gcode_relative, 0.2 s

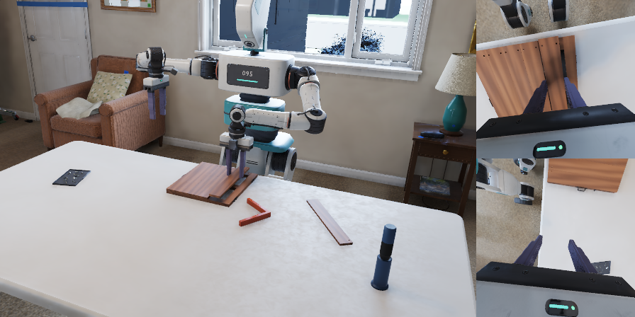R 385 -321 233, 0 0 -100, 100 0 0, 68. L 428 75 45, 0 -1 -100, -1 100 -1, 44. Base. Camera 1922 715 767, -86 -36 -37, -40 92 3

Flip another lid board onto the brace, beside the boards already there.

T2 G91 G1 X0.0 Y-0.6 Z-4.0 A0.0 B0.0 C0.0 S30.6
